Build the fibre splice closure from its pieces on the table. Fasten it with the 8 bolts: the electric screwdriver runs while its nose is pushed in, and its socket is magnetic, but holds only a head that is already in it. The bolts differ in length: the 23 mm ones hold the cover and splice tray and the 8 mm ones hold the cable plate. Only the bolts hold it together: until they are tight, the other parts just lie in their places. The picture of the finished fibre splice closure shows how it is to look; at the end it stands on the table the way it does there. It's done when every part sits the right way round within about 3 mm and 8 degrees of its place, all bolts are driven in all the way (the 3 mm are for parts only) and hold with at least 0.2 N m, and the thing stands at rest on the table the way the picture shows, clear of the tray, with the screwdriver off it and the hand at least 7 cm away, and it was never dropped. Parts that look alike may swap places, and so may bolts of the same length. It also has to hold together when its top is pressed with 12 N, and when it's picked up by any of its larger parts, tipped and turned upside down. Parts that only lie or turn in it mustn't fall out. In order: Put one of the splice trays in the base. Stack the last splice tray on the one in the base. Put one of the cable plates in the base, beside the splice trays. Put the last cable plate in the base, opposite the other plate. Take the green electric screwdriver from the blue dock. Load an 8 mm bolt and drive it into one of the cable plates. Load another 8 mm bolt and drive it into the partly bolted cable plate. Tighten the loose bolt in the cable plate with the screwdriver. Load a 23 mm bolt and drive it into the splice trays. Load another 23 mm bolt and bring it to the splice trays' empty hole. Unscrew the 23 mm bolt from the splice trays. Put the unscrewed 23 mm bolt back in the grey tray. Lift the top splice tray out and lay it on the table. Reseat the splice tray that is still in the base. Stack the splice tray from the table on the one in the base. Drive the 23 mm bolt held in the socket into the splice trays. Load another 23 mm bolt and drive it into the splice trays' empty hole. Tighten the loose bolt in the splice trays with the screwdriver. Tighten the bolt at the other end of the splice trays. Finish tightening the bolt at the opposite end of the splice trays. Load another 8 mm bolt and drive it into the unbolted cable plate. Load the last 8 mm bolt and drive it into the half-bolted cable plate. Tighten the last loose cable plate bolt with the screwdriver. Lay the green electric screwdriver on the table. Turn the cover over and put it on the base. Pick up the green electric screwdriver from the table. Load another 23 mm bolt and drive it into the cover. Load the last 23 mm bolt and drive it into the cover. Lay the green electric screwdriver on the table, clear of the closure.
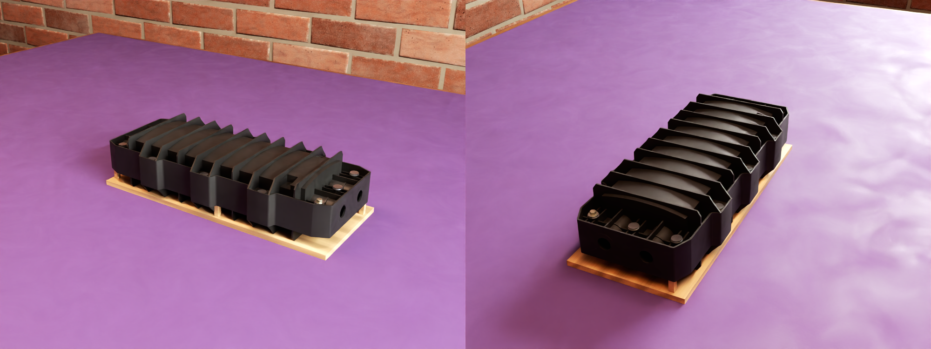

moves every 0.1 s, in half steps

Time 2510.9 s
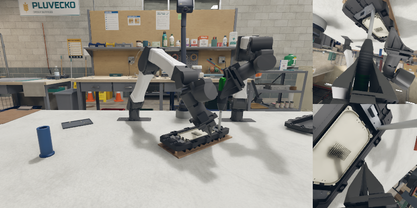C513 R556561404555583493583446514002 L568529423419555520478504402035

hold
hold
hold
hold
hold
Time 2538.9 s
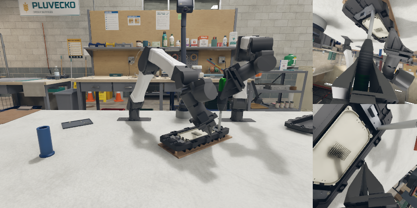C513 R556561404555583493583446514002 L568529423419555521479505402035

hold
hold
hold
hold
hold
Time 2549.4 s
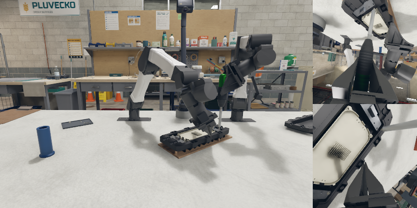C513 R556561404555583493583446514002 L568525424418555517479499402035

hold
hold
hold
hold
hold
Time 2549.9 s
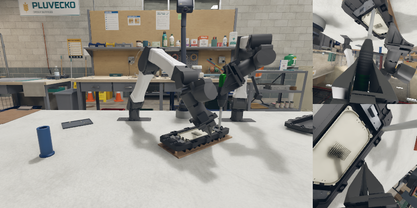C513 R556561404555583493583446514002 L568525424418555517479499402035

hold
hold
hold
hold
hold
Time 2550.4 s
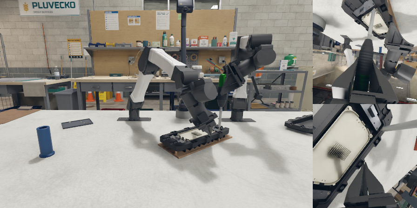C513 R556561404555583493583446514002 L568525424418555517479499402035

hold
hold
hold
hold
hold
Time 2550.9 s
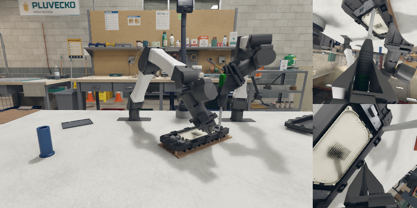C513 R556561404555583493583446514002 L568525424418555517479499402035

hold
hold
hold
hold
hold
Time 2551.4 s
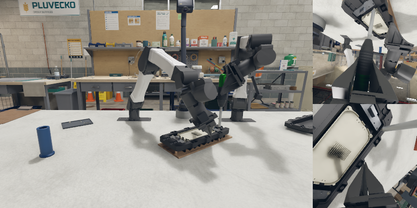C513 R556561404555583493583446514002 L568525424418555517479499402035

hold
hold
hold
hold
hold
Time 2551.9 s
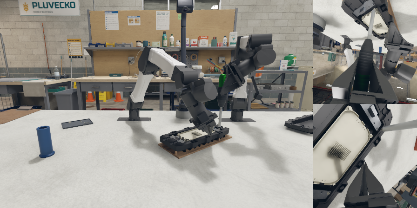C513 R556561404555583493583446514002 L568525424418555517479499402035

hold
hold
hold
hold
hold
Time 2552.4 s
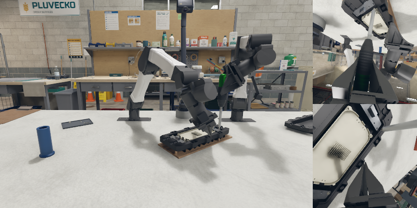C513 R556561404555583493583446514002 L568525424418555517479499402035

hold
hold
hold
hold
hold
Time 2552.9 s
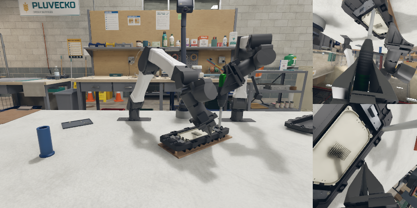C513 R556561404555583493583446514002 L568525424418555517479499402035

hold
hold
hold
hold
hold
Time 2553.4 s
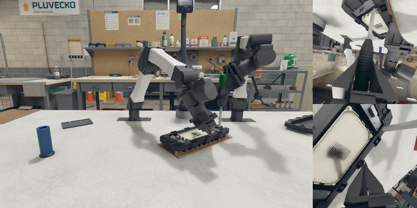C513 R556561404555583493583446514002 L568525424418555517479499402035

hold
hold
hold
hold
hold
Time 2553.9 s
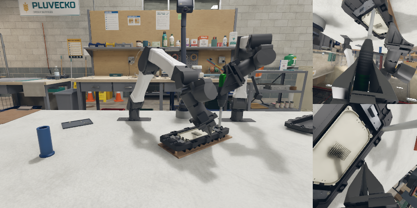C513 R556561404555583493583446514002 L568525424418555517479499402035

hold
hold
hold
hold
hold
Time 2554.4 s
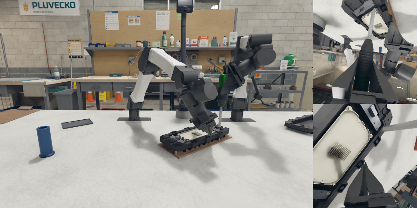C513 R556561404555583493583446514002 L568525424418555517479499402035

hold
hold
hold
hold
hold
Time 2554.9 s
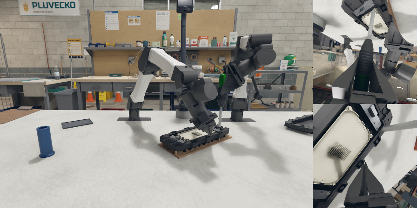C513 R556561404555583493583446514002 L568525424418555517479499402035

hold
hold
hold
hold
hold
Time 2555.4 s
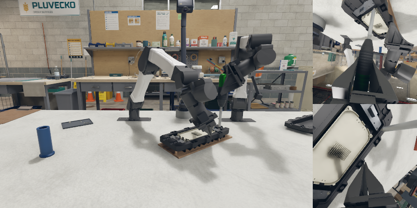C513 R556561404555583493583446514002 L568525424418555517479499402035

hold
hold
hold
hold
hold
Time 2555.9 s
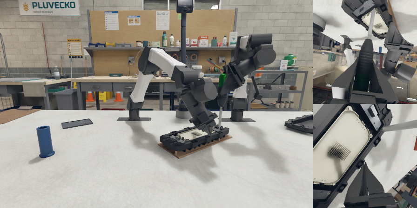C513 R556561404555583493583446514002 L568525424418555517479499402035

hold
hold
hold
hold
hold
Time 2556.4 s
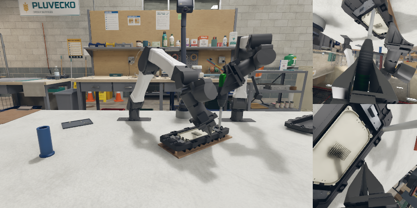C513 R556561404555583493583446514002 L568525424418555517479499402035

hold
hold
hold
hold
hold
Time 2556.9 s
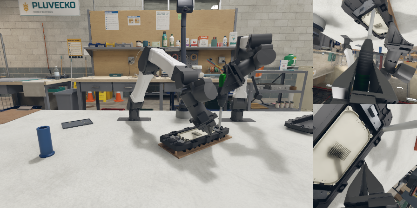C513 R556561404555583493583446514002 L568525424418555517479499402035

hold
hold
hold
hold
hold
